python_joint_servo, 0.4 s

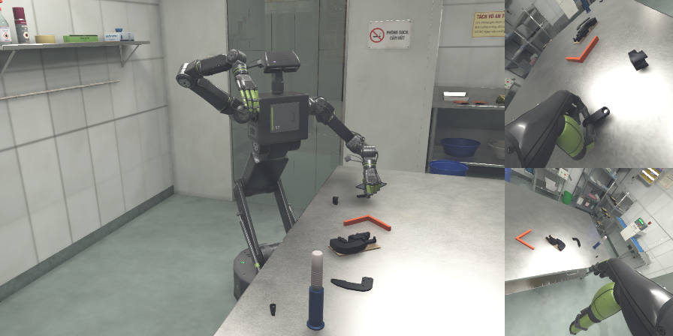R joints 4 126 30 111 -64 72 -144, 386 -304 472, 0 0 -100, 100 0 0, 96, tips 15 -12 123, 21 106 124, 4 106 125, -13 107 122, -28 104 102. L joints 10 45 -20 109 45 -62 3, 453 259 6, 0 -1 -100, -90 43 0, 4, tips 18 -33 106, 19 -59 108, 7 -44 64, -10 -41 57, -21 -41 52. Torso joints 394. Base. Camera 1967 -966 749, -88 37 -30, 39 92 -2
right.servo_j([0.078, 2.200, 0.515, 1.935, -1.117, 1.265, -2.515])
right.gripper.move(0.096)
right.move_thumb(0.015, -0.012, 0.123)
right.move_index(0.021, 0.106, 0.124)
right.move_middle(0.004, 0.106, 0.125)
right.move_ring(-0.013, 0.107, 0.122)
right.move_little(-0.028, 0.104, 0.102)
left.servo_j([0.178, 0.790, -0.353, 1.898, 0.789, -1.076, 0.046])
left.gripper.move(0.004)
left.move_thumb(0.018, -0.033, 0.106)
left.move_index(0.019, -0.059, 0.108)
left.move_middle(0.007, -0.044, 0.064)
left.move_ring(-0.010, -0.041, 0.057)
left.move_little(-0.021, -0.041, 0.052)
torso.move(0.394)
base.move(0.000, 0.000, 0.000)

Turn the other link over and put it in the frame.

left.servo_j([0.205, 0.808, -0.341, 1.934, 0.813, -1.124, 0.066])
left.gripper.move(0.000)
left.move_thumb(0.018, -0.040, 0.103)
left.move_index(0.020, -0.051, 0.103)
left.move_middle(0.007, -0.044, 0.063)
left.move_ring(-0.011, -0.042, 0.056)
